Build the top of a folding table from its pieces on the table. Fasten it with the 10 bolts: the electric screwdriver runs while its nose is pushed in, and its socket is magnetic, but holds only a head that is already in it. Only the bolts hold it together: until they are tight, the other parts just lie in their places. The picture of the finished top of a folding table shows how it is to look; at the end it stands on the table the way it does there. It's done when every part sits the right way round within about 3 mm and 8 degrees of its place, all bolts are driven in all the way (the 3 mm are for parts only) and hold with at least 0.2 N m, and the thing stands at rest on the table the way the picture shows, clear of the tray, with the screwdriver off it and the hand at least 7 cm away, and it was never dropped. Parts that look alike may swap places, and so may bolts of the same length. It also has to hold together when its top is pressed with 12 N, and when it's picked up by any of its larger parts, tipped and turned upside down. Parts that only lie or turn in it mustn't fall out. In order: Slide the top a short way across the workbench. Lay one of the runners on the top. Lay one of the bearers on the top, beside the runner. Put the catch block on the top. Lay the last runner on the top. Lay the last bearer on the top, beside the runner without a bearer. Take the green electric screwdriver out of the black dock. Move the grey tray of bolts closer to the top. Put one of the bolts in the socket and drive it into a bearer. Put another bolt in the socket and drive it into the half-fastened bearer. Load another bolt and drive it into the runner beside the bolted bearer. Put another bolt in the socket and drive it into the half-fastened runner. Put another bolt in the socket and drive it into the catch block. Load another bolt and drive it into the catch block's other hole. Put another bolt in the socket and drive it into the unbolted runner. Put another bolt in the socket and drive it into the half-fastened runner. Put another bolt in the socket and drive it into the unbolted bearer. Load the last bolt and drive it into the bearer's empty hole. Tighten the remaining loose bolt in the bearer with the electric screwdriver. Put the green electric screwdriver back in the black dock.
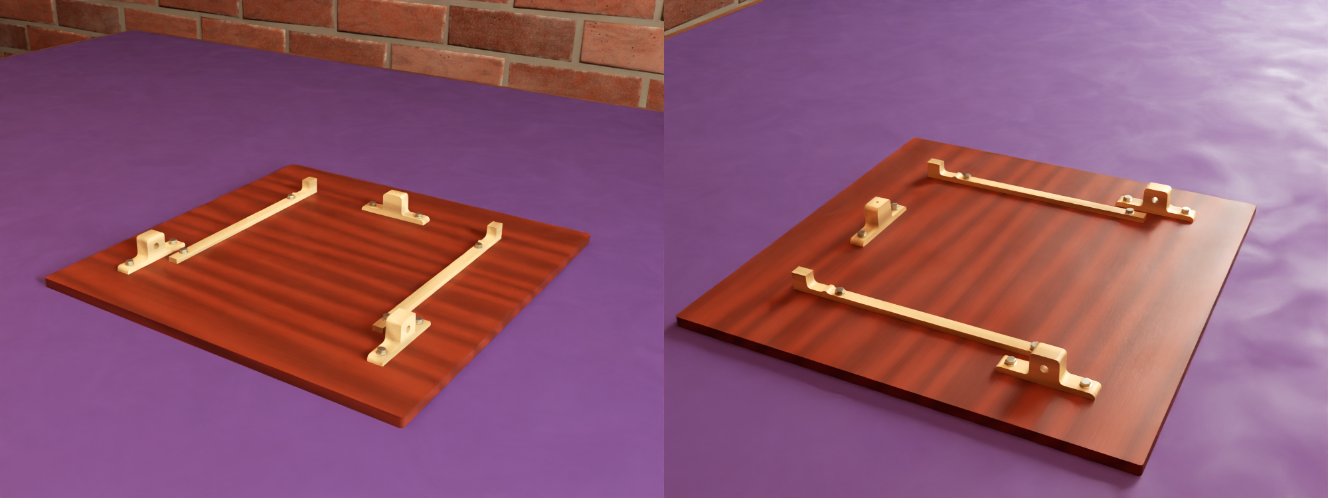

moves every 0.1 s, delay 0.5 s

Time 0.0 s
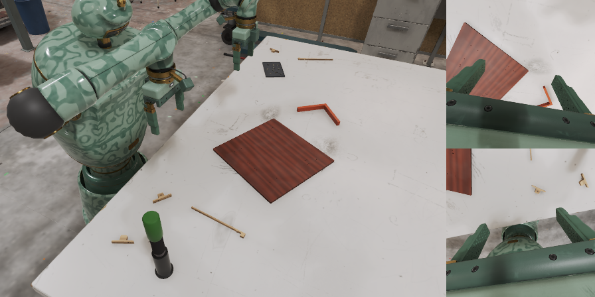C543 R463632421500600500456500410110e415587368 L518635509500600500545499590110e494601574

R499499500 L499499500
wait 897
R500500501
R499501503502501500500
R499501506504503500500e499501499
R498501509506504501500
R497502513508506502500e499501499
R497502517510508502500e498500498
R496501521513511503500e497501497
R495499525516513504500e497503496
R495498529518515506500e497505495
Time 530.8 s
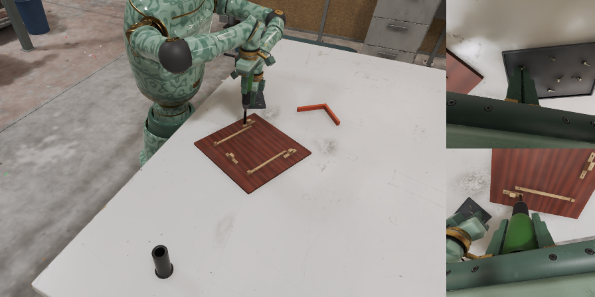C543 R521656497499600501455500411036e468599449 L532699536500600500530500595002e558633602

R499505500 L501481488493476511500
R499504500 L501486481490470517500e502510516
L501493475488467523500
R500504500 L501497471487465527500
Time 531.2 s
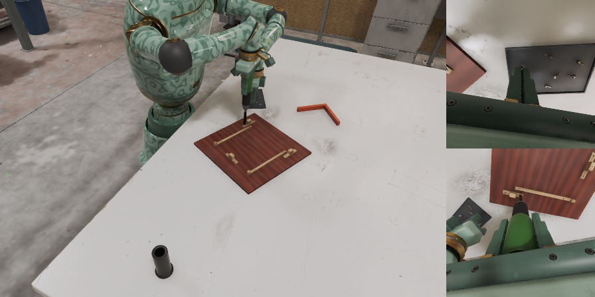C543 R521657497499600501455500411036e468600449 L532694536499600499523501597002e559630603

R500504500 L502500470488465530500
L502503472490469529500
L501507476492475526500
L498510480494482520500
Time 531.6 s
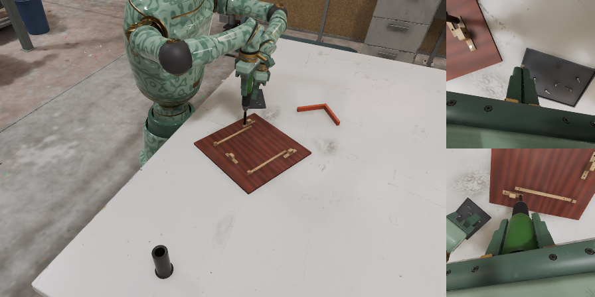C543 R521658497500600500455500411036e468600449 L532687529483597485484512598002e560628607

L496514486497489512500
R499504500 L496516490498495506500
L496516494499498503500
L498513497
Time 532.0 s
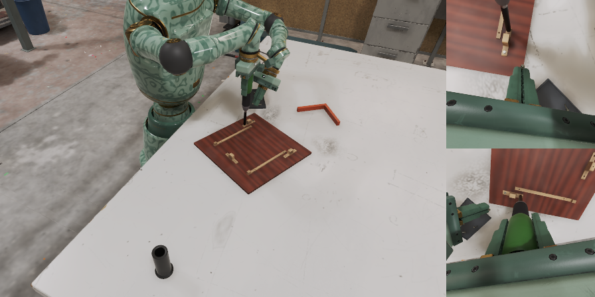C543 R522658497499600500455500411036e468600449 L532688517459580457436508577002e558640613

L498509499
L499506500
L500504500
R500504500
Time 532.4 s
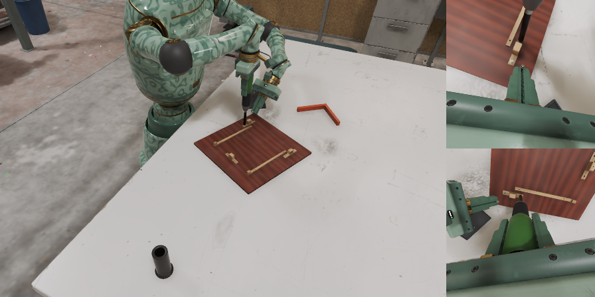C543 R521658497499600500455500411036e468600449 L531693512453571447425500567002e555649613

hold
hold
hold
hold
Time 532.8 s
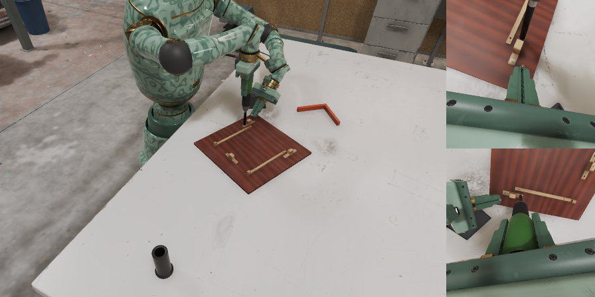C543 R521658498500600500455500411036e468600449 L531696511453570447425500566002e553652612

R500504500
hold
hold
hold
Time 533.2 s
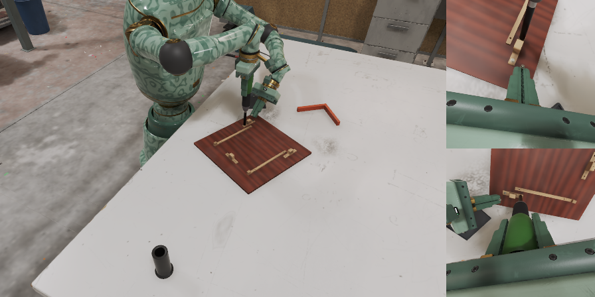C543 R521659498499600500455500411036e468600449 L531696511452570447425499566002e553652612

R499504500
hold
hold
hold
